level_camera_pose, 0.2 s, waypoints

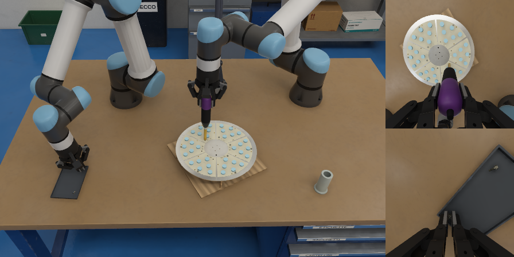R -418 1004 814, 13 99 10, -81 17 -56, 6. L 52 781 926, -1 100 -1, -100 -1 9, 35. Camera 1034, 0 70 71, 100 0 0
R396751453513599510419517444006 L513695481499600499400499509035

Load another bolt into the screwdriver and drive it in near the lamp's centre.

R396750453513599510419517444000 L513695481499600499400499509025
